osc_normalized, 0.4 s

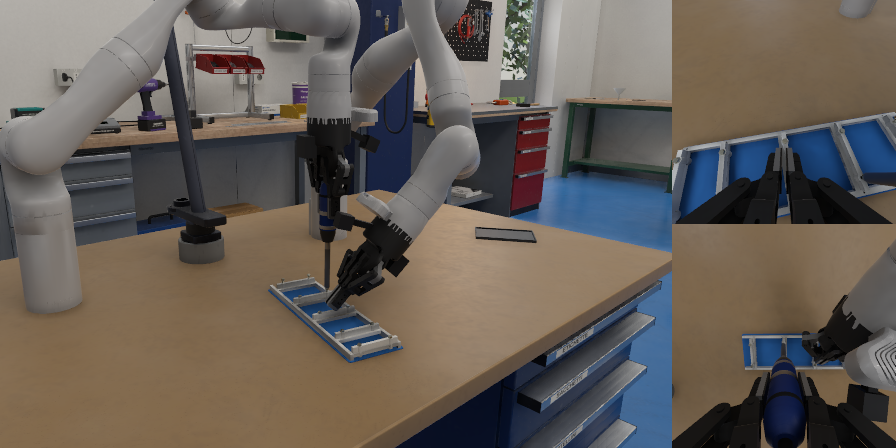R 379 47 188, 0 0 -100, 97 -24 0, 31. L 455 6 49, -27 -61 -74, -92 40 0, 4. Camera 1093 -584 408, -71 65 -26, 67 74 1

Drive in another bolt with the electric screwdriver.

[-0.002, -0.002, -0.045, 0.000, 0.000, 0.000, 1.00, 0.000, 0.000, 0.000, 0.000, 0.000, 0.000, 0.84]
